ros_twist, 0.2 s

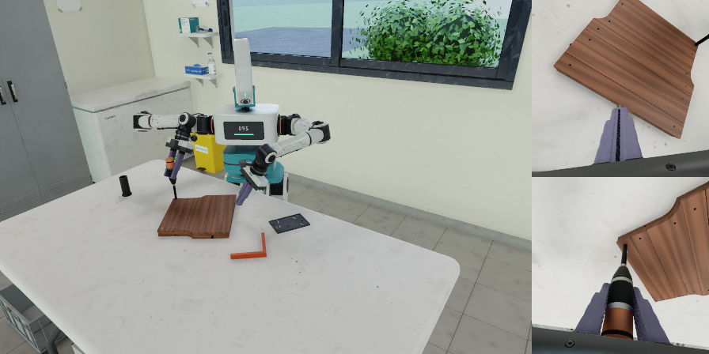R 461 -282 160, 46 -27 -84, 50 86 0, 36. L 545 45 82, 0 -50 -87, -70 -62 36, 2. Base. Camera 1914 384 875, -89 -14 -44, -14 99 -4

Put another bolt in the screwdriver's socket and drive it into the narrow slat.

right_twist: {linear: {x: 0.000, y: 0.000, z: 0.000}, angular: {x: 0.00, y: 0.00, z: 0.00}}
right_gripper: {position: 0.000}
left_twist: {linear: {x: -0.023, y: -0.182, z: 0.008}, angular: {x: -0.42, y: -0.49, z: -0.78}}
left_gripper: {position: 0.000}
cmd_vel: {linear: {x: 0.000, y: 0.000}, angular: {z: 0.00}}
